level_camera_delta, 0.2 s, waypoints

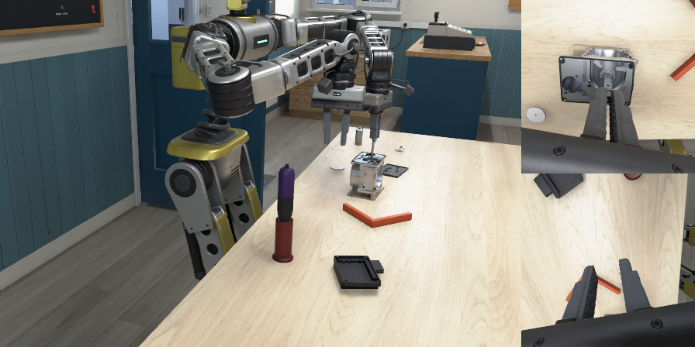R 178 320 1182, 0 100 -1, -96 1 27, 26. L 341 391 1512, 2 100 -1, -57 0 -82, 6. Base. Camera 1338, 1 33 95, 100 -3 0

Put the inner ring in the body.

R500500500500500500500 L499510500500500500494 B500500500
